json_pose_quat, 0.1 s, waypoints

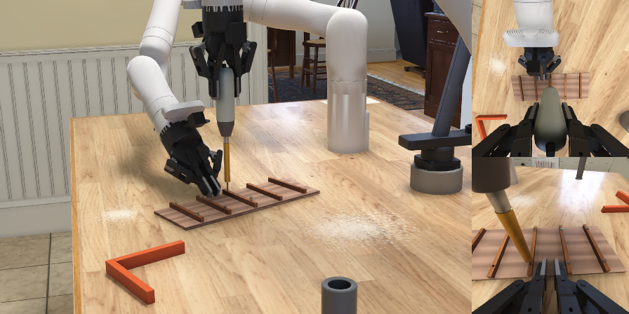R 448 -64 31, -28 77 -57, 94 34 0, 10. L 411 -56 224, 0 0 -100, -94 -35 0, 36. Camera 678 1230 450, -21 -94 -27, -97 22 -3
{"right": {"position": [0.448, -0.064, 0.031], "rotation": [0.380, -0.508, -0.725, -0.267], "gripper": 0.010}, "left": {"position": [0.411, -0.056, 0.224], "rotation": [0.001, -0.820, 0.572, -0.001], "gripper": 0.036}}

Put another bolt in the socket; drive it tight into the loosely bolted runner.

{"right": {"position": [0.447, -0.065, 0.025], "rotation": [0.381, -0.510, -0.724, -0.266]}, "left": {"position": [0.410, -0.056, 0.223], "gripper": 0.026}}
